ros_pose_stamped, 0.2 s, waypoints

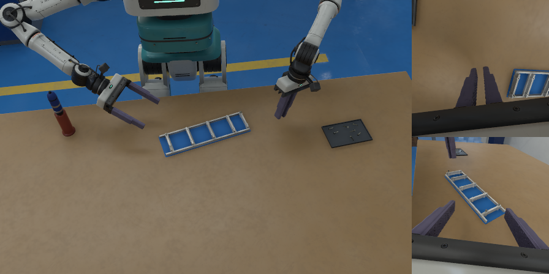R 391 -93 854, 33 84 -42, 93 -36 0, 109. L 380 367 808, 8 -23 -97, 57 -79 24, 14. Base. Camera 1350 150 1920, -62 -3 -78, 1 100 -5
right_pose: {position: {x: 0.3912, y: -0.0927, z: 0.8539}, orientation: {x: -0.696, y: -0.476, z: -0.443, w: 0.304}}
right_gripper: {position: 0.1093}
left_pose: {position: {x: 0.3801, y: 0.3672, z: 0.8083}, orientation: {x: 0.946, y: 0.300, z: 0.005, w: 0.124}}
left_gripper: {position: 0.0141}
base: {forward: 0.0000, left: 0.0000, turn_left: 0.000}

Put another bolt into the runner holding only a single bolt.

right_pose: {position: {x: 0.3909, y: -0.0926, z: 0.8532}, orientation: {x: -0.697, y: -0.476, z: -0.442, w: 0.304}}
left_pose: {position: {x: 0.3888, y: 0.3979, z: 0.8072}, orientation: {x: 0.983, y: 0.162, z: 0.017, w: 0.090}}
base: {forward: -0.0001, left: -0.0002, turn_left: 0.000}
